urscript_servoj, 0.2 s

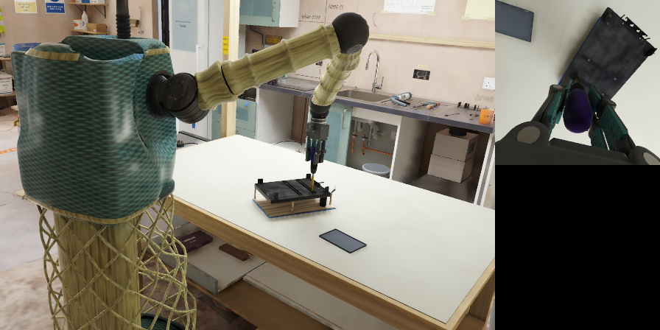R joints 147 58 7 114 106 52 56, 609 -489 228, 1 1 -100, 43 90 1, 32. Torso joints 739. Base. Camera -1062 -978 800, 85 40 -34, 44 -90 4
servoj([2.5612, 1.0049, 0.1158, 1.9942, 1.8531, 0.9078, 0.9804])
rq_move(182)
set_torso([0.739])
set_base([0.000, 0.000, 0.0000])

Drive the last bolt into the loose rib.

servoj([2.5522, 0.9963, 0.1215, 1.9907, 1.8529, 0.9077, 0.9853])
rq_move(255)
set_base([0.000, 0.000, -0.0003])
